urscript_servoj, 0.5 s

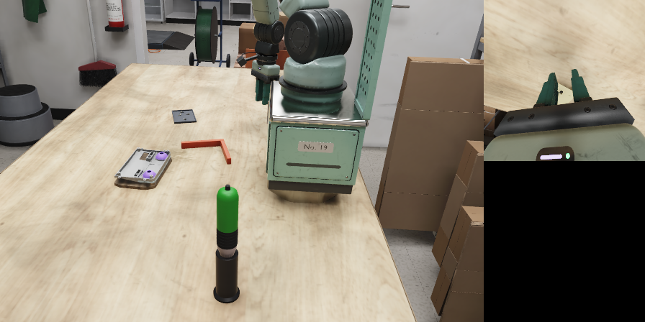R joints 52 44 -24 128 60 21 16, 119 -375 98, 3 2 -100, 59 -81 1, 29. Camera 110 936 563, 5 -88 -47, -100 -7 3
servoj([0.9023, 0.7640, -0.4176, 2.2377, 1.0464, 0.3714, 0.2823])
rq_move(177)

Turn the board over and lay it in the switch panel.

servoj([1.1314, 0.7867, -0.5479, 2.2706, 1.1532, 0.4341, 0.4152])
rq_move(182)
